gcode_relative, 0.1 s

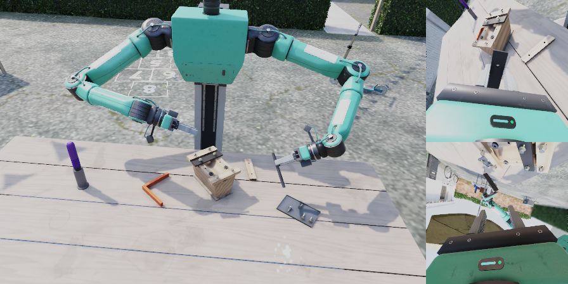R 497 -20 1036, 0 94 -34, -87 -16 -46, 51. L 521 319 933, -3 -86 -52, -67 40 -62, 30. Base. Camera 1412 95 1659, -81 -4 -59, -7 100 4

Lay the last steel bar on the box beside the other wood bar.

T1 G91 G1 X2.7 Y11.7 Z-1.8 A1.3 B-0.1 C-0.1 S51.1
T2 G91 G1 X-1.9 Y-19.2 Z9.5 A-3.8 B1.3 C0.7 S20.2
